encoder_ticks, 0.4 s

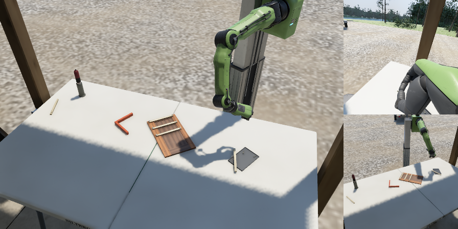R joints -64 86 70 63 72, 216 -480 195, -17 44 -88, 84 54 11, 0, tips 18 39 106, 19 52 108, 7 44 68, -10 41 61. Torso joints 834. Base. Camera 820 -1542 1197, -56 51 -65, 68 74 -1
1325,3029,2844,2763,2871,0,18,39,106,19,52,108,7,44,68,-10,41,61,834,0,0,2048

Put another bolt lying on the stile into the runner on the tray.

1324,3029,2844,2765,2871,0,18,42,104,19,50,107,7,44,68,-10,41,62,813,0,0,2048
